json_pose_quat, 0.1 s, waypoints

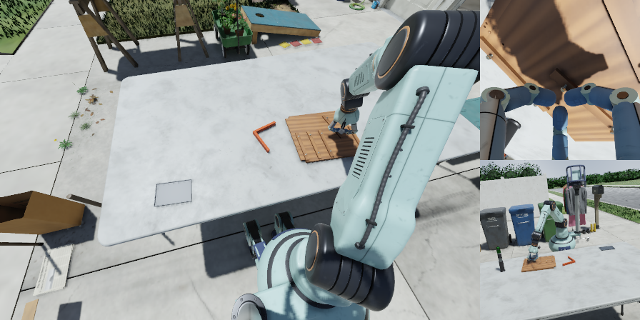R 393 -394 45, -7 -35 -94, 94 30 -18, 12, tips 0 -14 132, 12 7 133, -12 7 132. Base. Head -14 62. Camera 41 194 650, 46 -11 -88, -24 -97 0
{"arm": {"position": [0.393, -0.394, 0.045], "rotation": [0.075, 0.570, 0.802, -0.164], "gripper": 0.012, "thumb": [0.000, -0.014, 0.132], "index": [0.012, 0.007, 0.133], "middle": [-0.012, 0.007, 0.132]}, "base": [0.000, 0.000, 0.000], "head": [-0.245, 1.081]}

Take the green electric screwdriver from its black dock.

{"arm": {"position": [0.392, -0.395, 0.052], "rotation": [0.074, 0.570, 0.802, -0.164], "thumb": [0.000, -0.013, 0.132]}, "head": [-0.247, 1.079]}
